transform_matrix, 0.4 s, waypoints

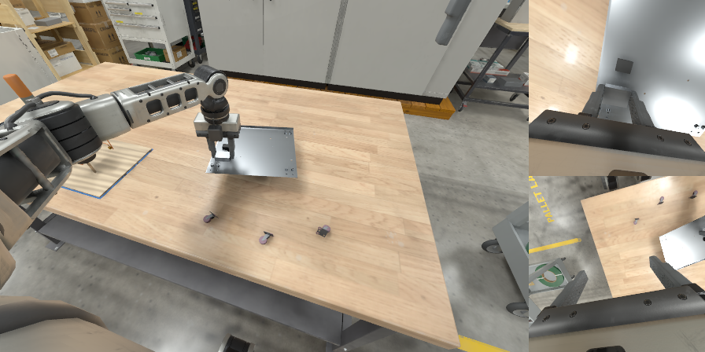R 478 -154 431, -1 0 -100, -1 100 0, 110. L 545 288 87, 0 1 -100, 25 -97 -1, 43. Base. Head 18 46. Camera 117 25 497, 66 21 -72, 30 -95 0
right matrix: -1.000 -0.006 -0.006 0.478 -0.006 1.000 -0.004 -0.154 0.006 -0.004 -1.000 0.431; gripper: 0.110
left matrix: 0.968 0.251 -0.001 0.545 0.251 -0.968 0.006 0.288 0.000 -0.006 -1.000 0.087; gripper: 0.043
base: 0.000 0.000 0.000
head: 0.307 0.803

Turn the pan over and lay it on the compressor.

right matrix: -1.000 -0.006 -0.005 0.478 -0.006 1.000 -0.004 -0.155 0.005 -0.004 -1.000 0.431
left matrix: 0.855 0.519 0.002 0.538 0.519 -0.855 -0.009 0.282 -0.003 0.009 -1.000 0.124; gripper: 0.033
head: 0.308 0.803
